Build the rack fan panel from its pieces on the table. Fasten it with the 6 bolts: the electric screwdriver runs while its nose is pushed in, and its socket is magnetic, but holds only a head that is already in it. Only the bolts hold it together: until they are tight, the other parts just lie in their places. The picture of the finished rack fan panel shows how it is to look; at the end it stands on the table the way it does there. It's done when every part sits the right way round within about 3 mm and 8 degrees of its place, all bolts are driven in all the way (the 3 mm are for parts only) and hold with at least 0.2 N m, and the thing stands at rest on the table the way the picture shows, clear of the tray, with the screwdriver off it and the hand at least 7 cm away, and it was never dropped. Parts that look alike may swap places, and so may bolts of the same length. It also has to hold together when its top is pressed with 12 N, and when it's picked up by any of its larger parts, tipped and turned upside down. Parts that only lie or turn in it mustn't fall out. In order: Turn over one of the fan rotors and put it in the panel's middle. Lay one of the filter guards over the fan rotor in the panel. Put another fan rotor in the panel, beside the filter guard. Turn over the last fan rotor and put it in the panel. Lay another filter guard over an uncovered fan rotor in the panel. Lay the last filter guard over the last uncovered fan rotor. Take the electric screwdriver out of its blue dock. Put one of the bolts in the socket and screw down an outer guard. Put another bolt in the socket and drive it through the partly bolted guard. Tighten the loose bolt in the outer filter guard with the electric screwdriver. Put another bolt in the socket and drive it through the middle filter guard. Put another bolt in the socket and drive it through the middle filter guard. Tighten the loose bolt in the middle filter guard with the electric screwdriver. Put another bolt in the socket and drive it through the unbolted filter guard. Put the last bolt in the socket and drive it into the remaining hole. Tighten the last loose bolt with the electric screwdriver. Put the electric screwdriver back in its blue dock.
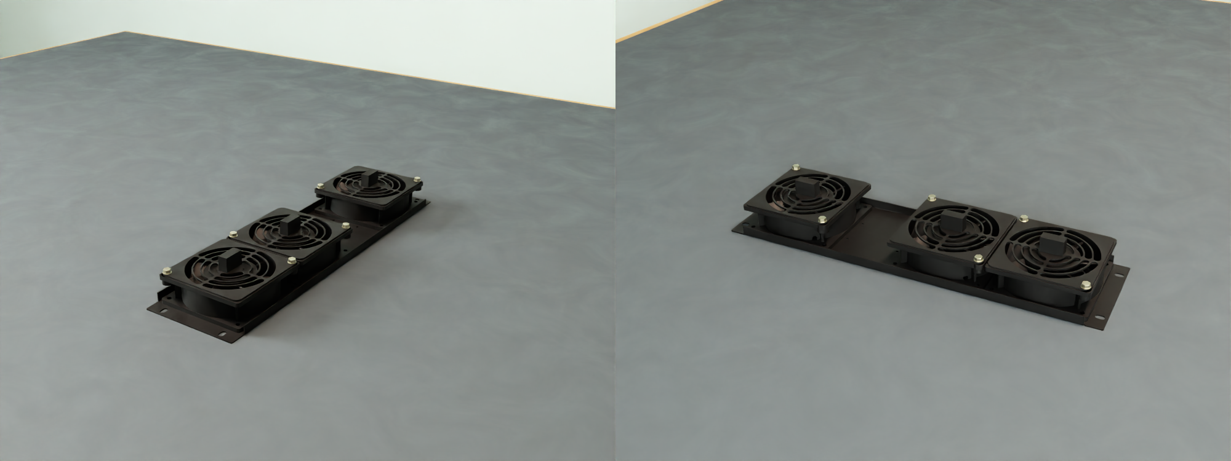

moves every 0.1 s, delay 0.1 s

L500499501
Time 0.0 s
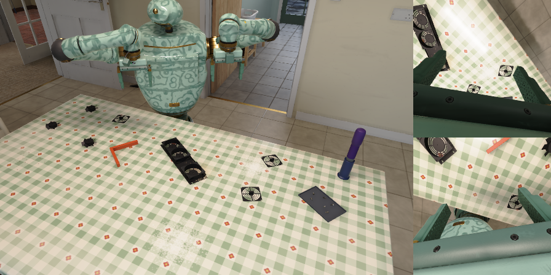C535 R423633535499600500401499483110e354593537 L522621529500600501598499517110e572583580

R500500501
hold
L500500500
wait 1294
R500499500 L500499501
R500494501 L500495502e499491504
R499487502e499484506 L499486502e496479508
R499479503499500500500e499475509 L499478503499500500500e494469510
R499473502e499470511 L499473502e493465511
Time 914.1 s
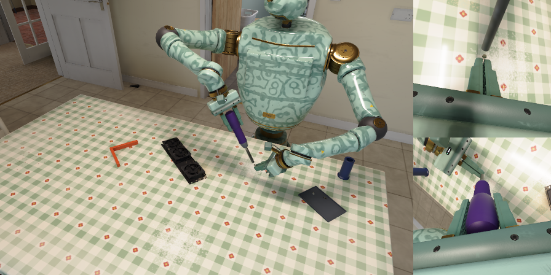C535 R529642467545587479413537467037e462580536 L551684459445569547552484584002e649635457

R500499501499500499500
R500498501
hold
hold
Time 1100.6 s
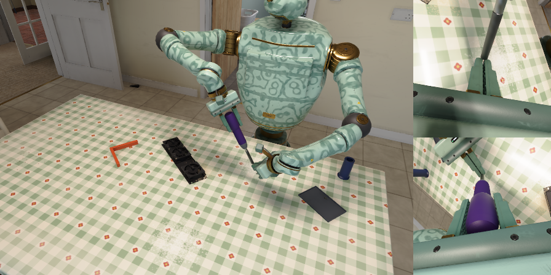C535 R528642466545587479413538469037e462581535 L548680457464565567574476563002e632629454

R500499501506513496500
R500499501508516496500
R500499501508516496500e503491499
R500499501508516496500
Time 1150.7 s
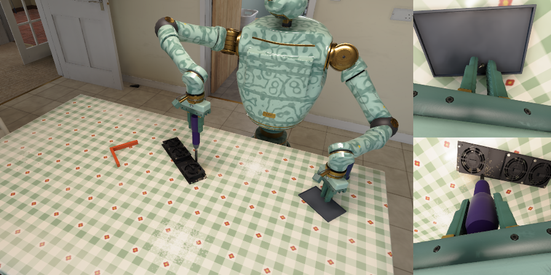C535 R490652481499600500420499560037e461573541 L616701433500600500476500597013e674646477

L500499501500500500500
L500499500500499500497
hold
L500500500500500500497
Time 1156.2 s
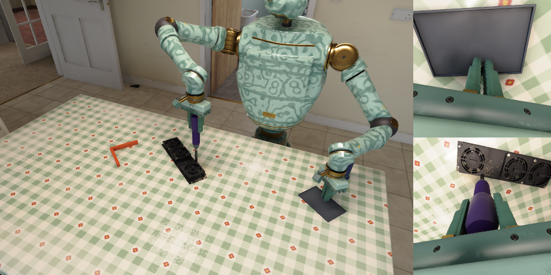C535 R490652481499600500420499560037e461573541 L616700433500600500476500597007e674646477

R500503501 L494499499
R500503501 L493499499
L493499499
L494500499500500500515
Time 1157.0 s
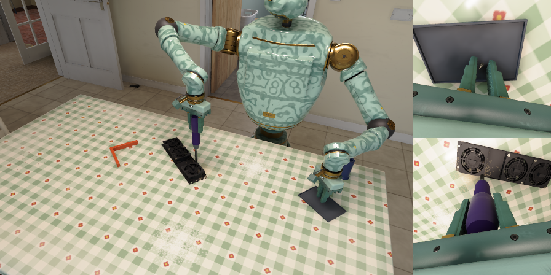C535 R490653481499600500420499560037e461573541 L612700433500600501476499597018e671647476

hold
hold
hold
L500499500
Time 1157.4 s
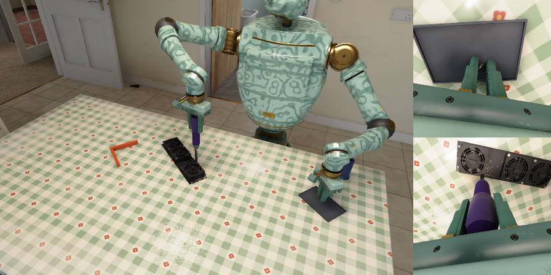C535 R490653481499600500420499560037e461573541 L612700433500600501476499597014e671647476

L500496500
L501493500500500500504
L504494501
L507496502500500500497
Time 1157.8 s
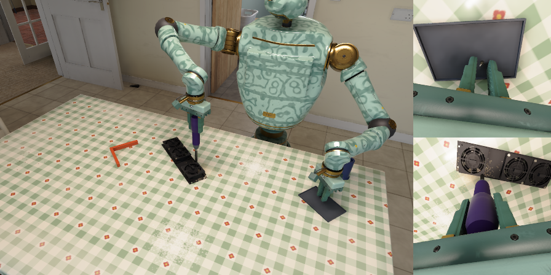C535 R490653481499600500420499560037e461573541 L613698433500600501476499597018e672645475

L508498502
L507499502
hold
hold
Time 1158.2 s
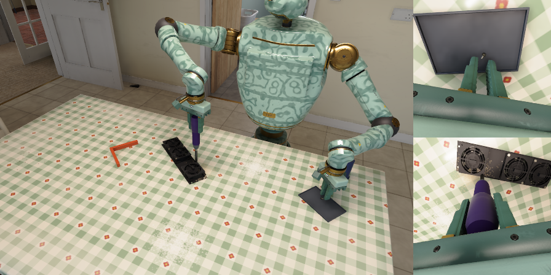C535 R490653481499600500420499560037e461573541 L615698434500600501476499597015e674644476

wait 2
R500500501
R500499501
R500499500
R500498500
hold
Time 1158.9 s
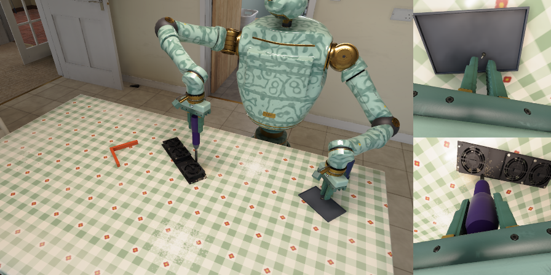C535 R490653481499600500420499560037e461573541 L615698434500600501476499597015e674645476

hold
hold
hold
hold
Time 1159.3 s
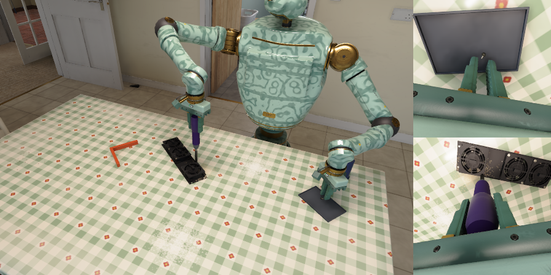C535 R490653481499600500420500560037e461573541 L615698434500600501476499597015e674644476

hold
hold
hold
hold
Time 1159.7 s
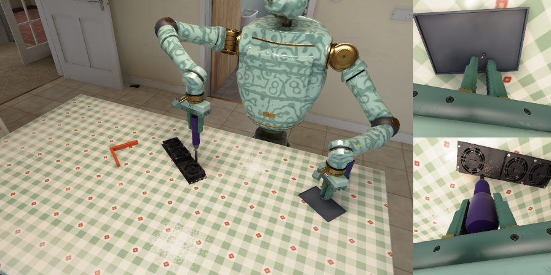C535 R490653481499600500420500560037e461573541 L615698434500600501476499597015e674644476

hold
hold
hold
hold
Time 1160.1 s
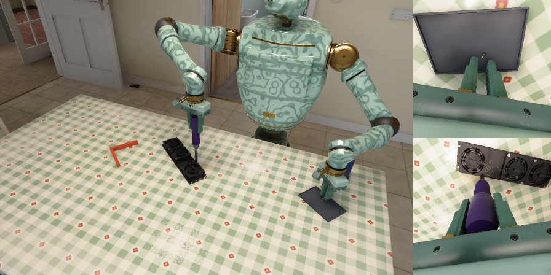C535 R490653481499600500420500560037e461573541 L615698434500600501476499597015e674644476

hold
hold
hold
hold
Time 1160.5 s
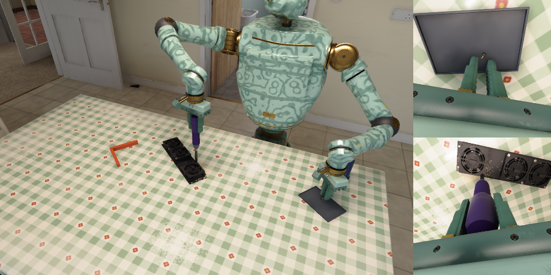C535 R490653481499600500420499560037e461573541 L615698434500600501476499597015e674644476

hold
hold
hold
hold
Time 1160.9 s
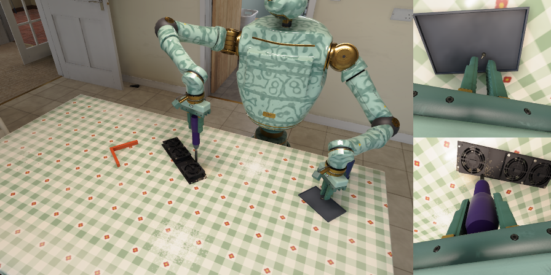C535 R490653481499600500420499560037e461573541 L615698434500600501476499597015e674644476

hold
hold
hold
hold
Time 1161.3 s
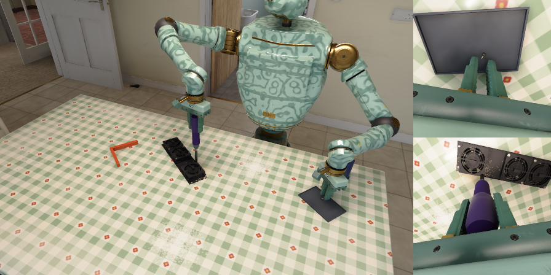C535 R490653481499600500420499560037e461573541 L615698434500600501476499597015e674644476

hold
hold
hold
hold
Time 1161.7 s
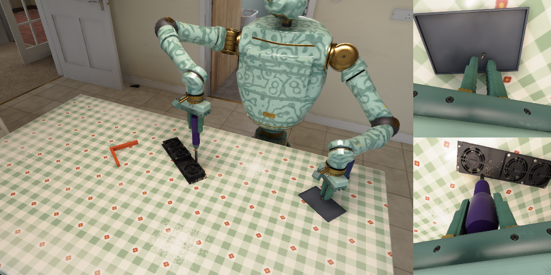C535 R490653481499600500420499560037e461573541 L615698434500600501476499597015e674644476

hold
hold
hold
hold
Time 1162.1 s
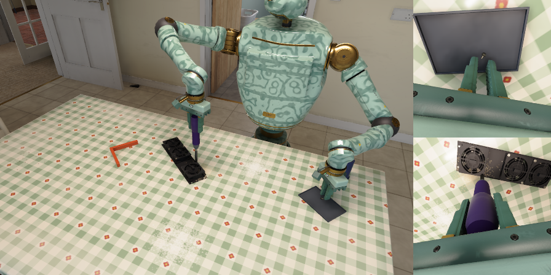C535 R490653481499600500420499560037e461573541 L615698434500600501476499597015e674644476

hold
hold
hold
hold
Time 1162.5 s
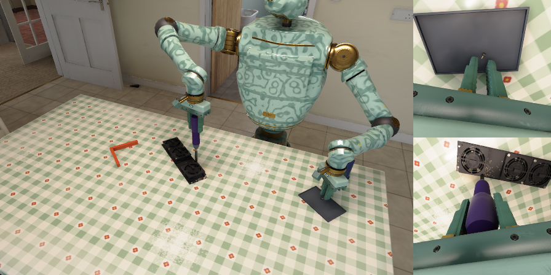C535 R490653481499600500420499560037e461573541 L615698434500600501476499597015e674644476

hold
hold
hold
hold
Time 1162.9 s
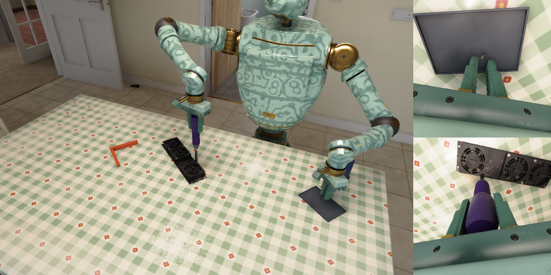C535 R490653481499600500420499560037e461573541 L615698434500600501476499597015e674644476

hold
hold
hold
hold
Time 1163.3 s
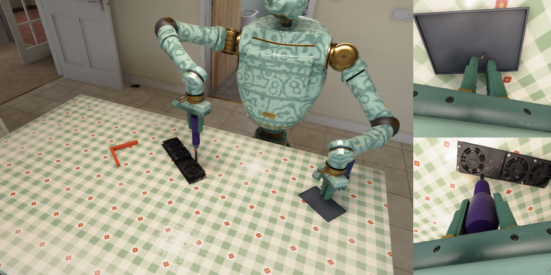C535 R490653481499600500420499560037e461573541 L615698434500600501476499597015e674644476

hold
hold
hold
hold
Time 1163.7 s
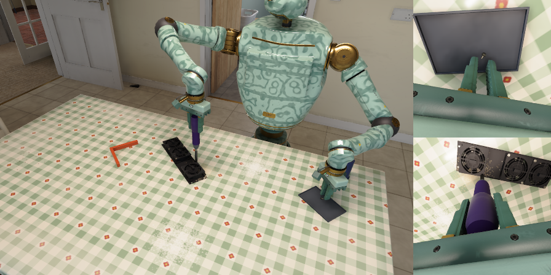C535 R490653481499600500420499560037e461573541 L615698434500600501476499597015e674644476

hold
hold
hold
hold
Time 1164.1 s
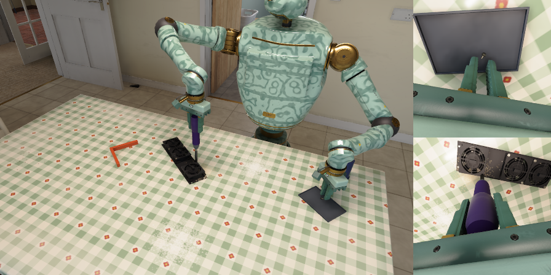C535 R490653481499600500420499560037e461573541 L615698434500600501476499597015e674644476

hold
hold
hold
hold
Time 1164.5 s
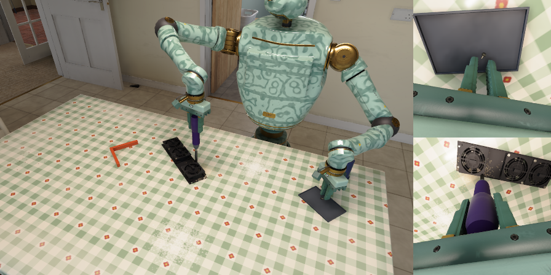C535 R490653481499600500420499560037e461573541 L615698434500600501476499597015e674644476

hold
hold
hold
hold
